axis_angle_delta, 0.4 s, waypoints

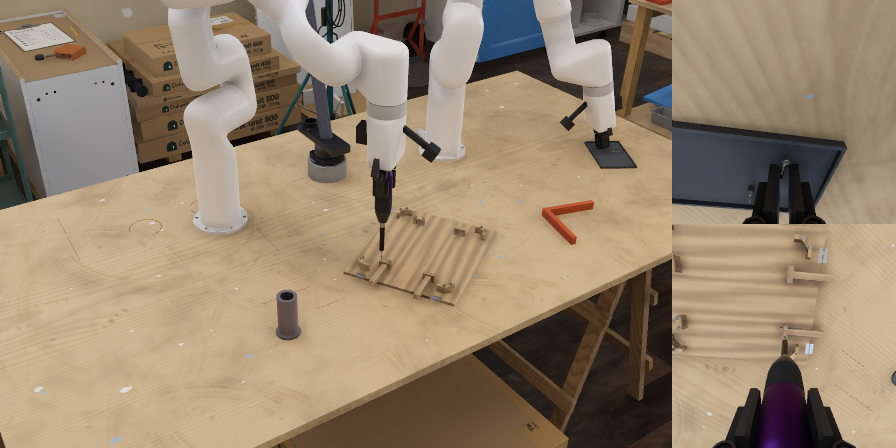R 420 -123 217, 0 1 -100, 59 -81 -1, 35. L 281 703 32, 10 24 -97, -93 37 0, 7. Camera 1516 -924 983, -71 45 -54, 53 85 0

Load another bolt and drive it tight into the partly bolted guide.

right position: -0.1 0.1 -0.2; rotation: 0.41 -0.91 -0.08 0.1; gripper: 0.0
left position: -0.1 0.0 -0.2; gripper: 0.8
